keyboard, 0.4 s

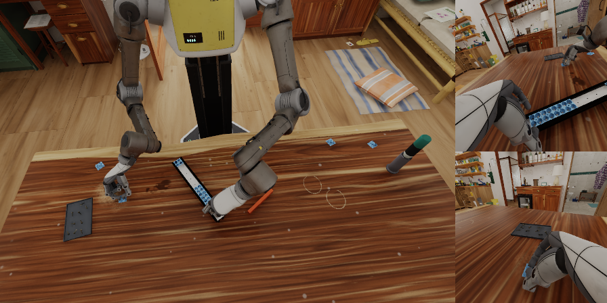R -435 859 368, 16 82 -55, -97 2 -25, 0, tips 18 42 122, 19 61 123, 7 47 74, -11 43 66. L -58 795 317, -22 94 25, 79 2 62, 24, tips 15 -23 122, 17 -79 124, 7 -47 80, -11 -44 71. Base. Camera 869, -2 83 56, 100 2 0

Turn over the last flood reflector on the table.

R> r3 thumb 1 2 -1 index 1 -2 -1 middle 0 1 -4 ring 0 2 -4
